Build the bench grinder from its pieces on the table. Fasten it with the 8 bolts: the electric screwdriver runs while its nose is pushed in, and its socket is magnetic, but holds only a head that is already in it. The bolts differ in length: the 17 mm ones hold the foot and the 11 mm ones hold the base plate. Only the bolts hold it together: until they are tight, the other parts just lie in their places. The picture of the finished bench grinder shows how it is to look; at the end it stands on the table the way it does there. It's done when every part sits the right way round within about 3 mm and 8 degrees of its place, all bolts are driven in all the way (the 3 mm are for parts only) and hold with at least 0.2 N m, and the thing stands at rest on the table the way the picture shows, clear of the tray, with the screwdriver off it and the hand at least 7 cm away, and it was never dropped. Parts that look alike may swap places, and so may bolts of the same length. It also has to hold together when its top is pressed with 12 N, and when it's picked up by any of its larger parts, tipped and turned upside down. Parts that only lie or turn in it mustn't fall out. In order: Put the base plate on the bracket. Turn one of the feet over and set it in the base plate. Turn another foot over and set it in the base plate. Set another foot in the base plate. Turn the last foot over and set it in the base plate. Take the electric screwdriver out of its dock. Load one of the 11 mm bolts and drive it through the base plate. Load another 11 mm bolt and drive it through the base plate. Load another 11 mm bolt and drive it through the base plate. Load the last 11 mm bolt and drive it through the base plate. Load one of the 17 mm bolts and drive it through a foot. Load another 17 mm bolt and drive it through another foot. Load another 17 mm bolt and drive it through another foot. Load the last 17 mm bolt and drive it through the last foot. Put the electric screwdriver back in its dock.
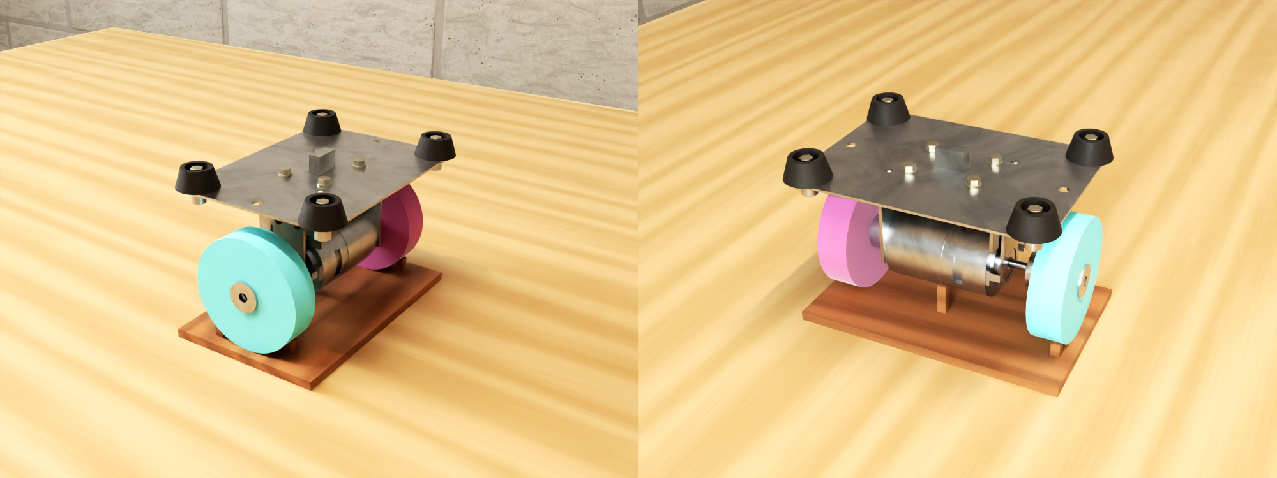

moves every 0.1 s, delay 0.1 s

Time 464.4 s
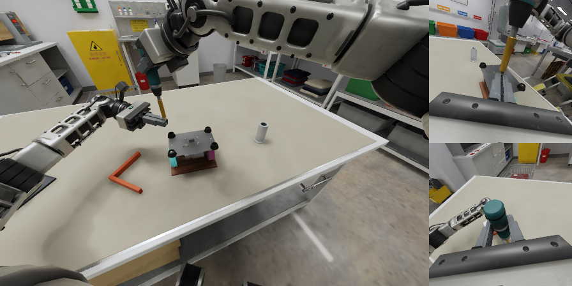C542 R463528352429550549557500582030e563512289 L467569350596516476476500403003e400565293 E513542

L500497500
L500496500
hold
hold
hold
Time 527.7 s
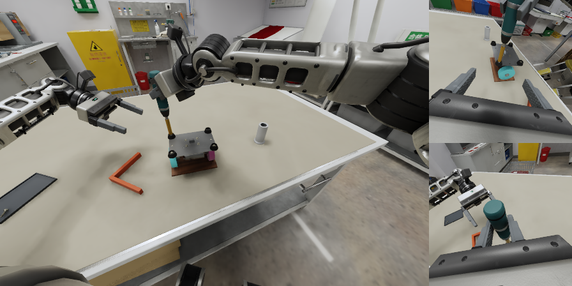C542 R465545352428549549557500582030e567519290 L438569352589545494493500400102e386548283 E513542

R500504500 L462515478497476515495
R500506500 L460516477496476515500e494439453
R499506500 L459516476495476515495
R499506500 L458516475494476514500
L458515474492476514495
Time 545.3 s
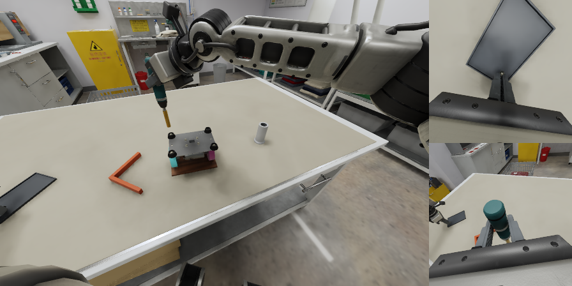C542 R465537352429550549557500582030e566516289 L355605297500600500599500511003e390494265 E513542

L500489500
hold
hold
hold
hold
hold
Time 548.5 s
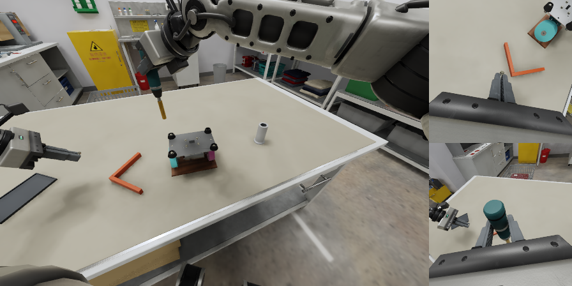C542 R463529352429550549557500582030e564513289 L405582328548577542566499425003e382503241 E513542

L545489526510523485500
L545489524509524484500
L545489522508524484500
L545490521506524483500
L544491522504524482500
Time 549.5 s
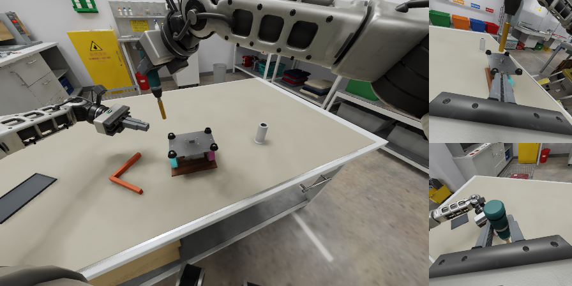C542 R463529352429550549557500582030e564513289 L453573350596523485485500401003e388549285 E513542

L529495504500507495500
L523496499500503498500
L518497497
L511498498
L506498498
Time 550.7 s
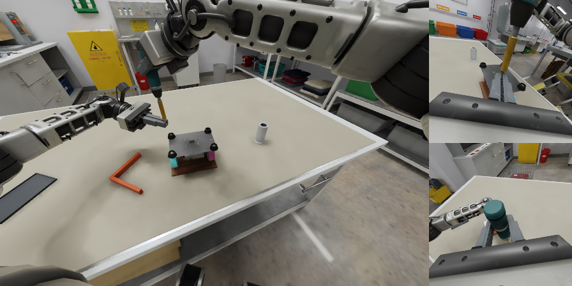C542 R463529352429550549557500582030e564513289 L467570350596516475475500403003e396554294 E513542

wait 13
L500499499
L499498499
L499498499
L500497500
L501497500
L501497500
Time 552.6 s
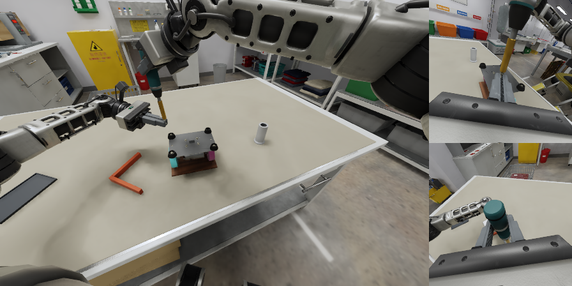C542 R463529352429550549557500582030e564513289 L466569350596516476475500403003e396554294 E513542

L500497500
L500496500
hold
hold
hold
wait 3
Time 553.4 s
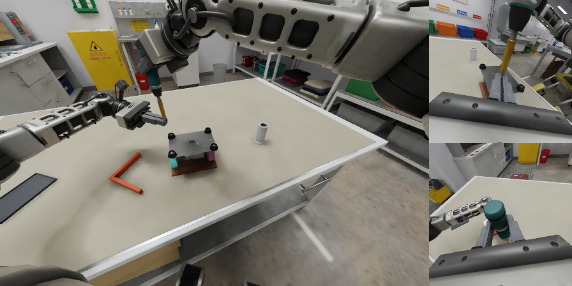C542 R463528352429550549557500582030e564512289 L467568350596516475475500403003e396553294 E513542

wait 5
L501500499
L501501498
hold
L500500498
L501499499
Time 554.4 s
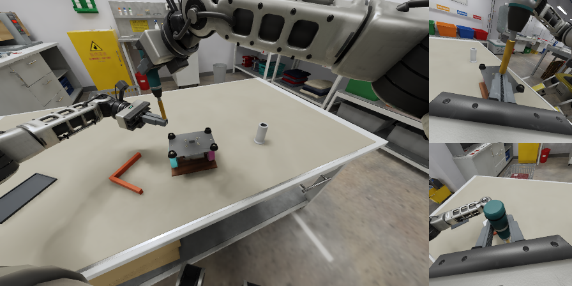C542 R463529352429550549557500582030e564513289 L467568350596516476475500403003e395554294 E513542

L501499499
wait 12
L500498500
L500496500
L500495500
L500494500
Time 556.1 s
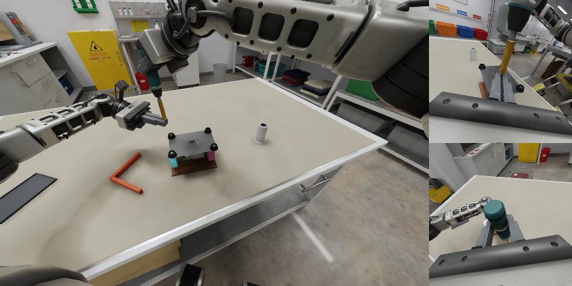C542 R463529352429550549557501582030e564512289 L467568350596517476475500403003e395553293 E513542

L500495500
L500495500
hold
hold
L501498499
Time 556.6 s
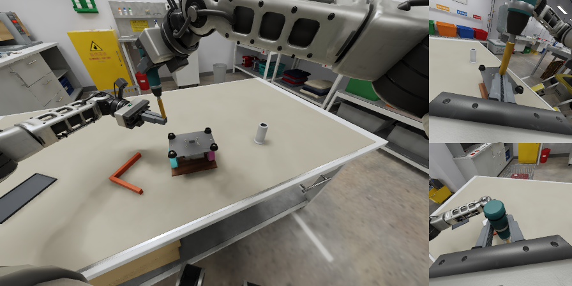C542 R463528352429550549557501582030e564512289 L467567350596517475475500403003e395553294 E513542

hold
hold
L500498500
hold
hold
hold
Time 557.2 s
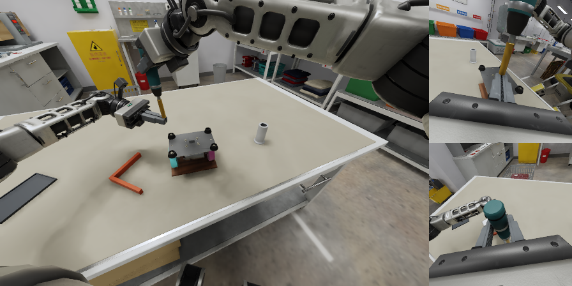C542 R463528352429550549557501582030e564512289 L467567350596517476475500403002e395553293 E513542

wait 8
L500499500500500499514
L500500500500500499506
L500501500500500499507
L500504499
L499505500500500500523
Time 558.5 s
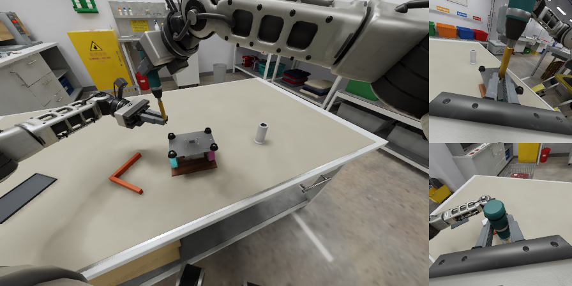C542 R463529352429550549557500582030e564513289 L467566350596516475475500403020e395553294 E513542

L498504500
L497502500500500501531
R503499500 L497501502
R507500501 L499501504500500501516
R516502504 L507501506500500502500
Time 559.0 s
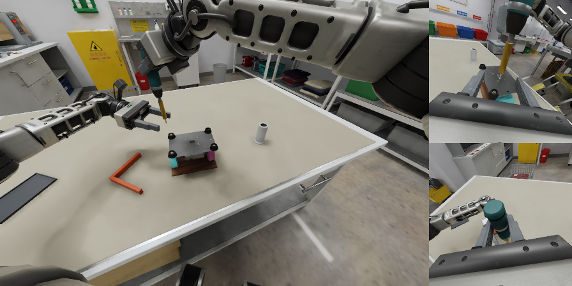C542 R464529352429550549557500582030e564513289 L466568350596516475475500403079e395553294 E513542

R525503506 L516500508501500504509
R532504508 L524500510501500505500
R534504508 L528500512501500506509
R535504507 L529500512501500506500
R536504507 L529499512502500506508
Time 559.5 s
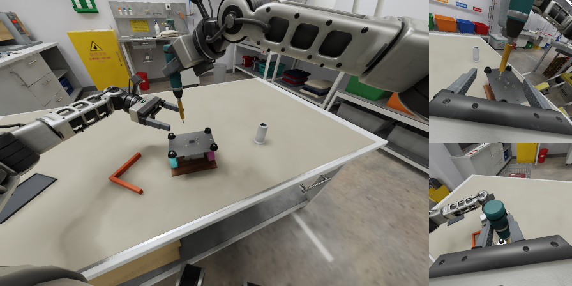C542 R479531355429550549557500582030e575516288 L477568355594524475475500403098e401554299 E513542

R535505509 L528500511502500506500
R533506509 L527500510501500505504
R526509508 L521500508501499504500
R519511505 L514499506501499503500
R510513502 L507499503
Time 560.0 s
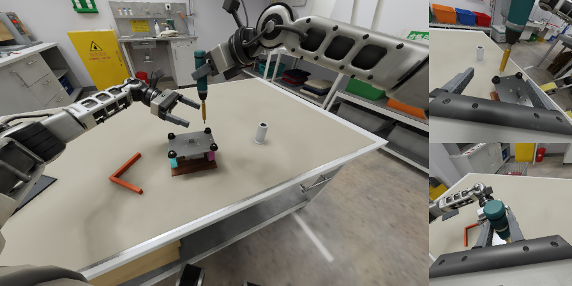C542 R495535359429550549557500582030e586522285 L490568360591533476475500403110e410553307 E513542

R504513501
R500511500
R500506500
R501502500
hold
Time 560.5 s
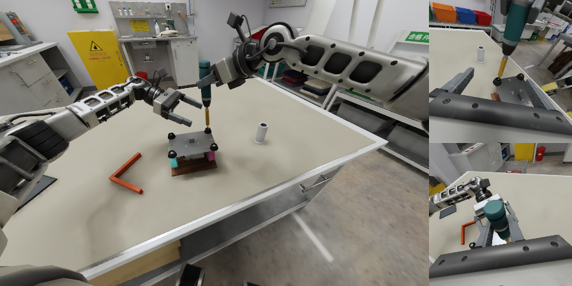C542 R497541359429550549557500582030e589526284 L491568360591534476475500403110e411552307 E513542

hold
hold
hold
hold
hold
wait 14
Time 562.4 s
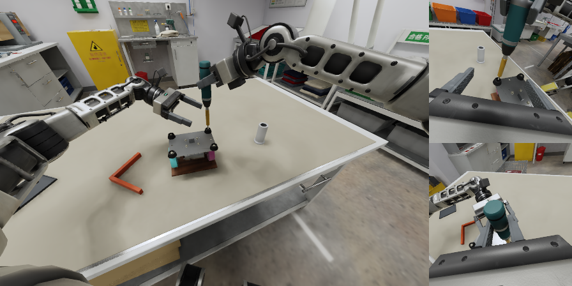C542 R497541360429550549557500582030e589526284 L491568360591534477475500403110e411552307 E513542

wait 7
R500501500
R500502500
R500503500
R500502500
R501502500
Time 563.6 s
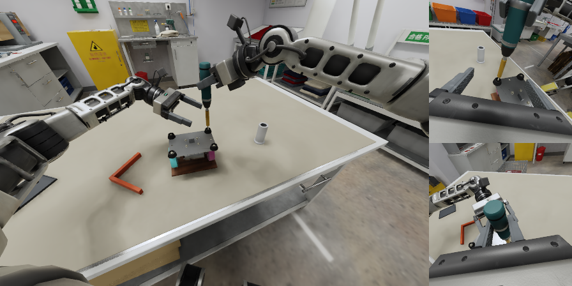C542 R497542360429550549557500582030e589526284 L491568360591534477475500403110e411552307 E513542

hold
R500502500
R500502500
hold
hold
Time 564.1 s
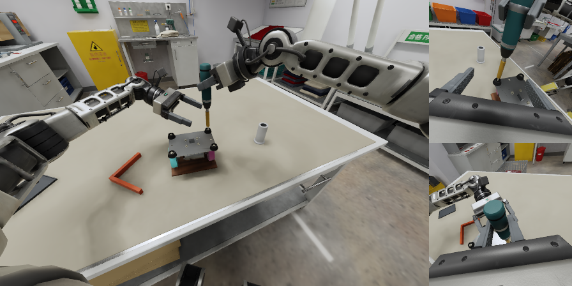C542 R498542360429550549557500582030e589527285 L491568360591534477475500403110e411552308 E513542

hold
R500503500
hold
hold
hold
hold
R500502500
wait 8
R500500500
R499498500
hold
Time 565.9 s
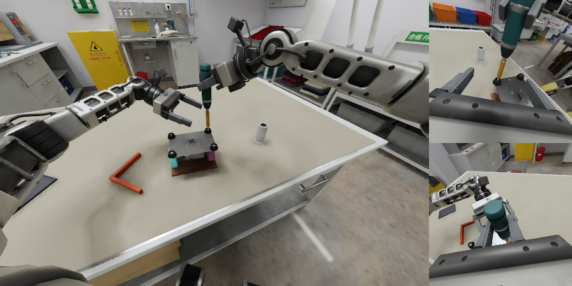C542 R498542360429550549557500582030e589527284 L491568360591534477475500403110e411552307 E513542

hold
hold
R500499500
R500500500
R500501500
R500501499
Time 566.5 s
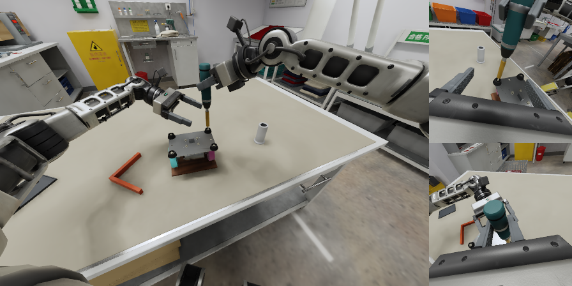C542 R497542360429550549557500582030e589527284 L491568360591534477475500403110e411552307 E513542

R500502499
hold
hold
hold
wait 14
R500500500
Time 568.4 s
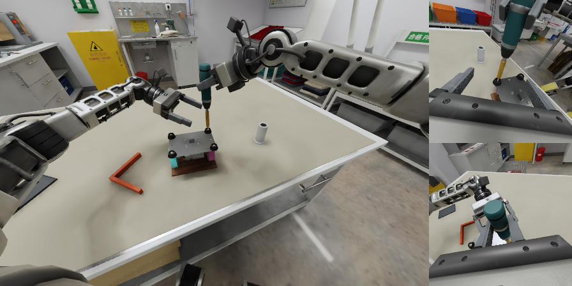C542 R497542360429550549557500582030e589527284 L491568360591534477475500403110e411552308 E513542

R500498500
hold
hold
R501498500
R501499500
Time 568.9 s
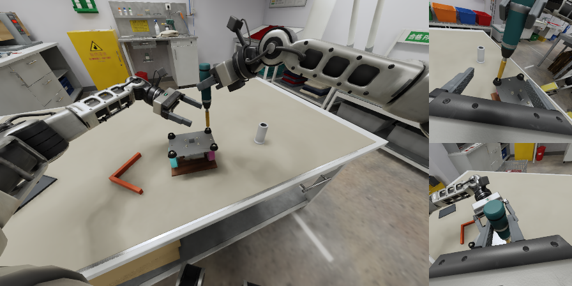C542 R497542359429550549557500582030e589527284 L491568360591534477475500403110e411552307 E513542

R501500500
R500501500
R500501500
R500501500
hold
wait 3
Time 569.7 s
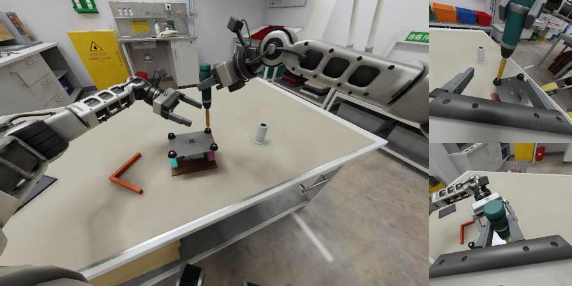C542 R498542360429550549557500582030e589527284 L491568360591534477475500403110e411552308 E513542

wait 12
R499500500
R499498500
R499497500
R499497501
R499498501
R500499500
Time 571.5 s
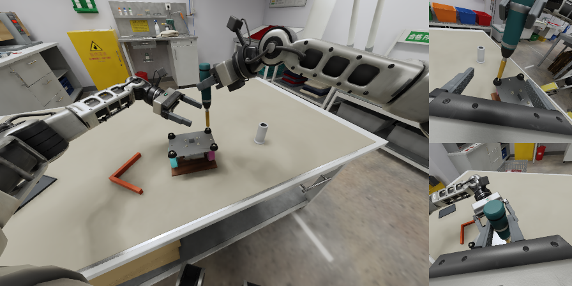C542 R497542360429550549557500582030e589527285 L491568360591534477475500403110e411552307 E513542

R500500500
R501501500
hold
R500501500
R500501500
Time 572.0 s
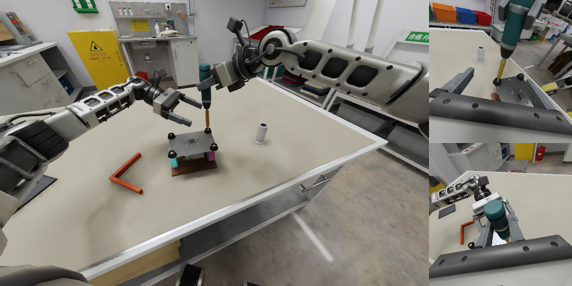C542 R497543360429550549557500582030e589527285 L491568360591534477475500403110e411552307 E513542

hold
hold
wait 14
R501501500
R502502500
R501503500
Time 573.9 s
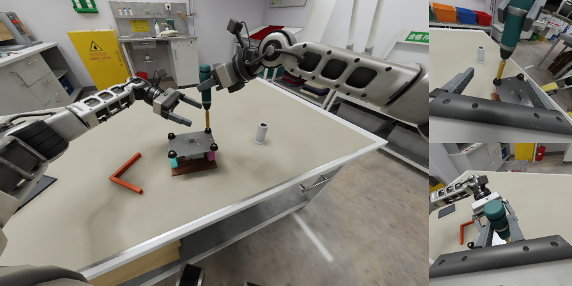C542 R498544360429550549557500582030e589527285 L491568360591534477475500403110e411552307 E513542

R500502499
R499502499
R500501500e500497499
R500501500 Le500497501
R500501500
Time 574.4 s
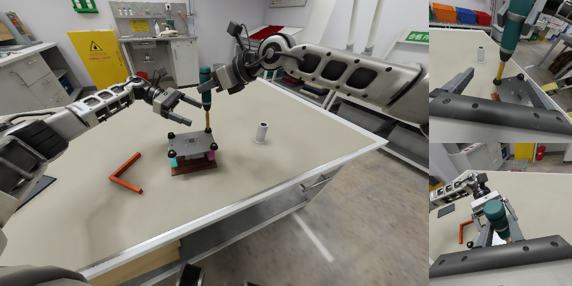C542 R497544360429550549557500582030e589526284 L491567360591534476475500403110e411552308 E513542

hold
hold
hold
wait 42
L498500501
R501501501 L494499501
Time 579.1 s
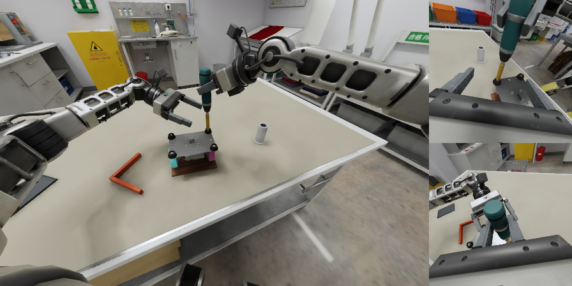C542 R497545360429550549557500582030e590527284 L491568360591534477475500403110e411552308 E513542

L486496503
R501501500 L477494505
L470491503
R501501499 L465488499
L462486495
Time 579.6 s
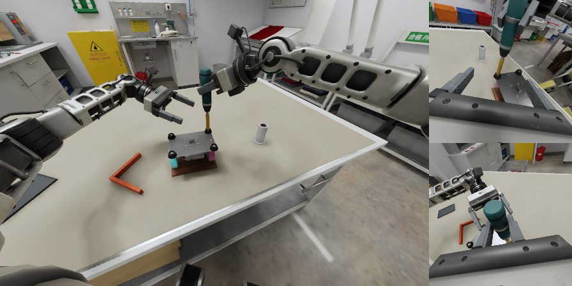C542 R498545360428549549557501582030e590527284 L482566362591534477475500403110e409550306 E513542

R501501500 L462485490
R501503500 L462484486
R501504500 L462483483
R500505500 L466485484
R499506500 L471488486
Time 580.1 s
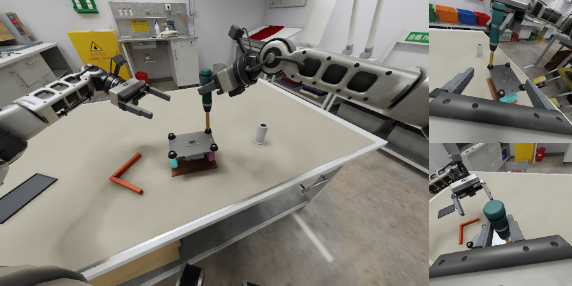C542 R498546360428549549557501582030e590527284 L461557357591534477475500403110e398546299 E513542

R499507500 L477491490
L484495494
L492498497
L497499499
hold
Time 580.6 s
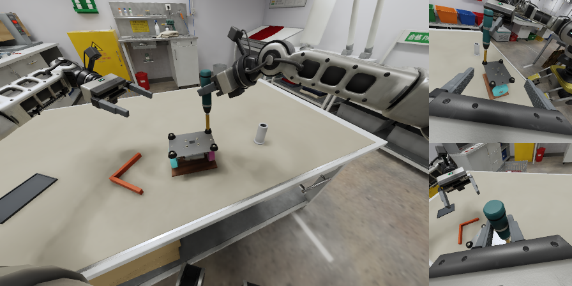C542 R498546360428549550557500582030e590528284 L450553352591534477475500403110e393544294 E513542

R500506501
hold
R500505500
hold
R500505500
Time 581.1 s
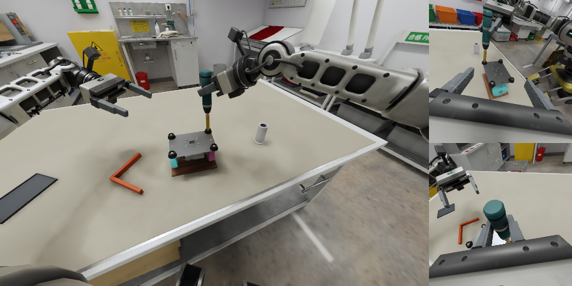C542 R498547360428549549557500582030e590528284 L450553352591534477475500403110e393544294 E513542

hold
R500506501
hold
hold
R500505500
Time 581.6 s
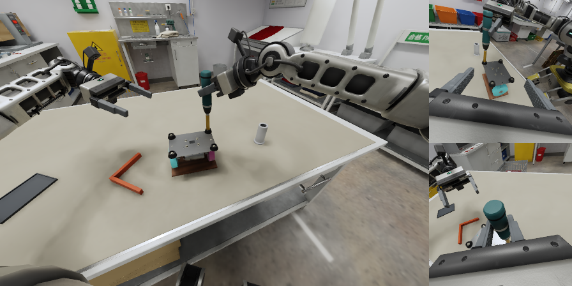C542 R498547360428549549557500582030e590528284 L450553352591534477475500403110e393544294 E513542

hold
hold
R500505501
hold
hold
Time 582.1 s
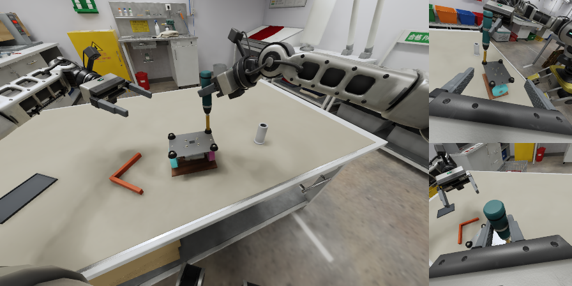C542 R498547360428549549557500582030e590528284 L450553352591534477475500403110e393544294 E513542

R500505500
R500506500
hold
hold
R499505501
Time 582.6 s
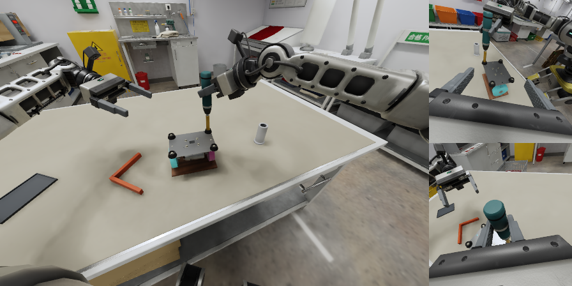C542 R498547360428549549557500582030e590528284 L450553352591534477475500403110e393544294 E513542

hold
hold
hold
R500505500
hold
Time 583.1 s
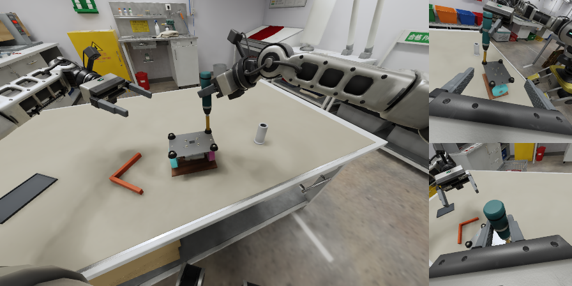C542 R498548360428549549557500582030e590528284 L450553352591534477475500403110e393544294 E513542

hold
R499506501
hold
hold
R500506500
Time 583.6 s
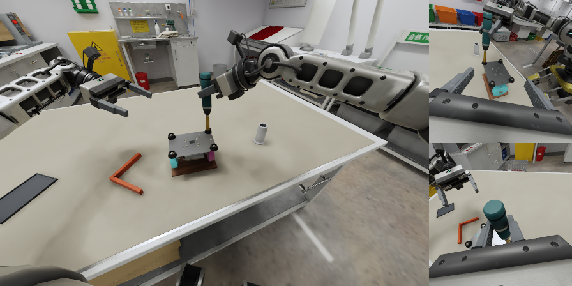C542 R498548360428549549557500582030e590529285 L450553352591534477475500403110e393544294 E513542

hold
hold
R499506501
hold
hold
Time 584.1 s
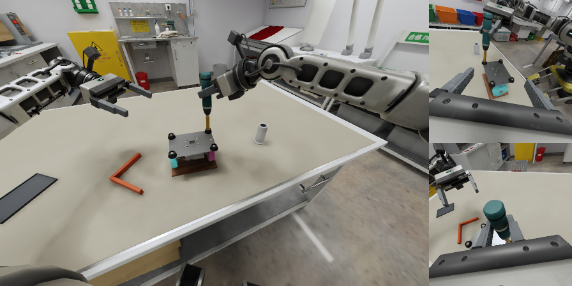C542 R498548360428549549557500582030e590529284 L450553352591534477475500403110e393544294 E513542

hold
hold
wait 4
R500505501
R500503501
R500501501
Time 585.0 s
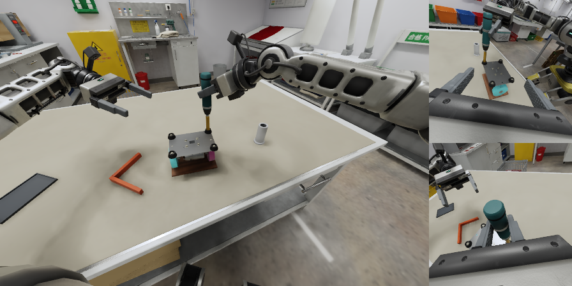C542 R498548360428549549557500582030e590529284 L450553352591534477475500403110e393544294 E513542

R499498501
R499496501
R500493500
R500489500
R500483500
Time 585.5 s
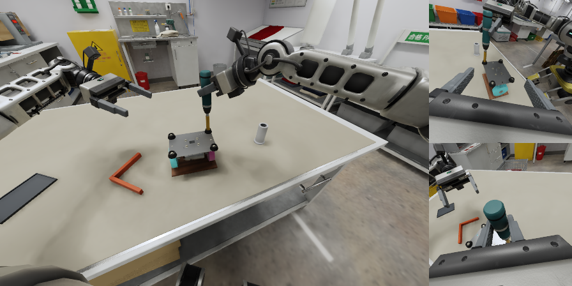C542 R498547360429550549557501582030e590528284 L450553352591534477475500403110e393544294 E513542

R500482500
R500485500
R500487500
R499491499
R499495500
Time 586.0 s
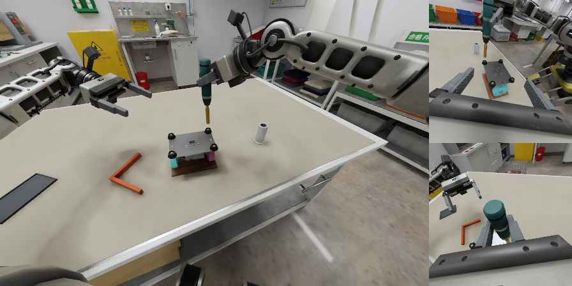C542 R498539360429550549557500582030e589524284 L450553352591534477475500403110e393544294 E513542

hold
hold
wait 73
R501499499
R506499501500502500500
R513500503500504500500
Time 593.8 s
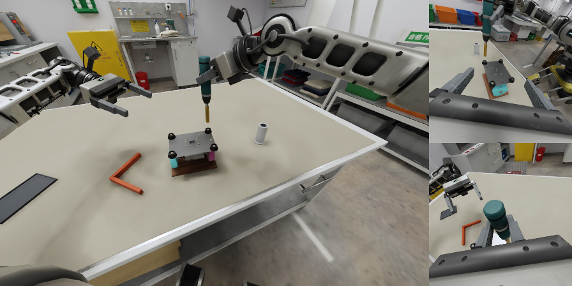C542 R497538360429550549557500582030e588524284 L450553352591534477475500403110e393544294 E513542

R523501507500508501500
R534502510500512501500
R544503513500516500500
R551503514501518500500
R553502514501518500500
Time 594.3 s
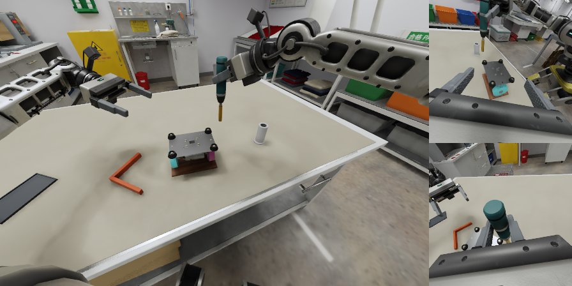C542 R512539364438550561571501571030e596521279 L450553352591534477475500403110e393544294 E513542

R553502513500518500500
R552502513500518500500
R552503514500518500500 L500500500
R549504514500517500500
R544505512500515500500
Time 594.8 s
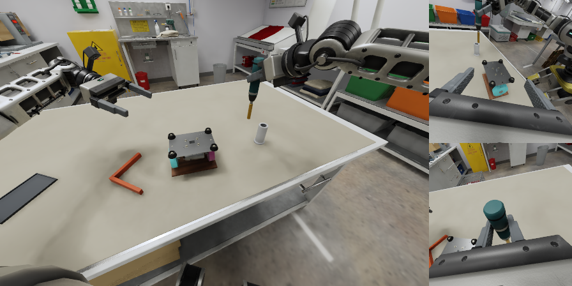C542 R540541370462549578590500544030e606519271 L450553352591534477475500403110e393544294 E513542

R533511508500512500500
R522517505501508500500
R511522502501504500500
R504525501e502510500
R500526500
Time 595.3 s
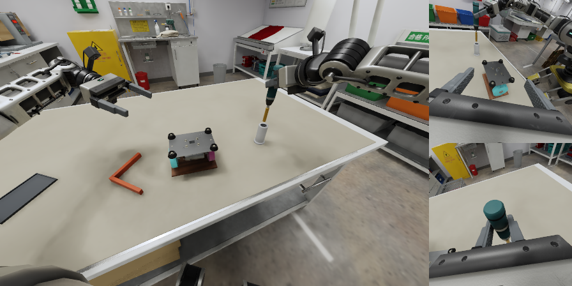C542 R556548374477549584597500526030e610523268 L450553352591534477475500403110e393544294 E513542

R499526500
R500525499
R500524499
R499521499
R499518499
